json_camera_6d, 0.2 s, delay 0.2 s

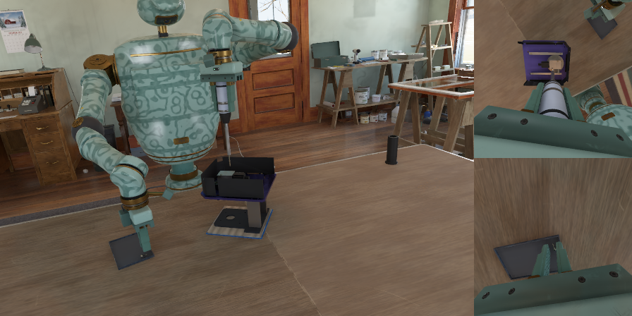R -247 232 898, 9 94 34, 50 25 -83, 14. L -36 -142 937, 7 94 33, -87 -10 48, 36. Base. Camera 537, -9 -94 -34
{"right": {"position": [-0.247, 0.232, 0.898], "rotation": [0.862, -0.247, 0.443, 0.499, 0.254, -0.829], "gripper": 0.014}, "left": {"position": [-0.036, -0.142, 0.937], "rotation": [-0.489, 0.320, -0.812, -0.869, -0.099, 0.484], "gripper": 0.036}, "base": [0.000, 0.000, 0.000]}

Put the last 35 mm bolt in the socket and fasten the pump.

{"right": {"position": [-0.247, 0.237, 0.900], "rotation": [0.862, -0.247, 0.443, 0.499, 0.254, -0.829], "gripper": 0.014}, "left": {"position": [-0.036, -0.144, 0.937], "rotation": [-0.489, 0.321, -0.811, -0.869, -0.099, 0.484], "gripper": 0.026}, "base": [0.000, 0.000, 0.000]}
